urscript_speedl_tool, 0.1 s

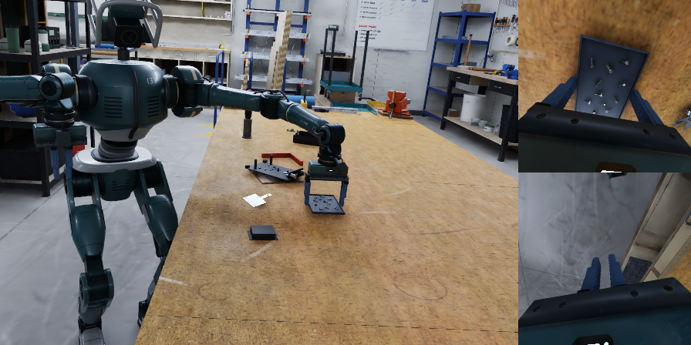R -453 368 1078, -1 100 0, 85 1 52, 16. L 228 491 1322, 0 100 1, -100 0 -7, 96. Base. Camera 511, 2 30 95, 100 -6 0

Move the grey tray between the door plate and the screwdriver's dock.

speedl(in_tool([0.000, 0.000, 0.000, 0.00, 0.00, 0.00]), a=5) # right
rq_move(217) # right
speedl(in_tool([-0.018, 0.115, -0.095, -0.08, 0.03, 0.47]), a=5) # left
rq_move(56) # left
set_base([0.000, 0.000, 0.00])
